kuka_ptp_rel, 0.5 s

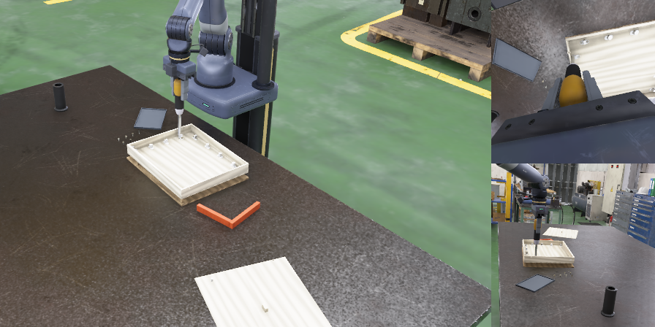R joints -33 25 88 0 67 -149, 417 234 188, 0 0 -100, -5 100 0, 36. Torso joints 430. Base. Camera 1514 1648 1062, -60 -59 -54, -73 68 5

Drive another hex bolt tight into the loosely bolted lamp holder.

PTP_REL {A1 0.11, A2 0.04, A3 -0.16, A4 0.00, A5 0.12, A6 -0.12}
GRIP(0.0)
